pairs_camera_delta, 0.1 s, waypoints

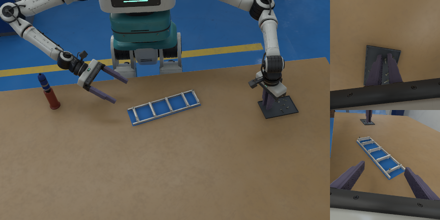R -198 -85 1439, 87 49 10, -35 75 -56, 109. L 440 -23 1434, 15 56 81, -50 -67 55, 14. Base. Camera 1920, -5 -62 -78

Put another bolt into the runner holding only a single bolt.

R: position x=+0 y=+0 z=+0 rotation rx=+0.1 ry=+0.0 rz=+0.0 | L: position x=+1 y=+7 z=+7 rotation rx=-0.3 ry=-0.3 rz=-0.4 | base forward=+0 left=+1 turn_left=+0.0
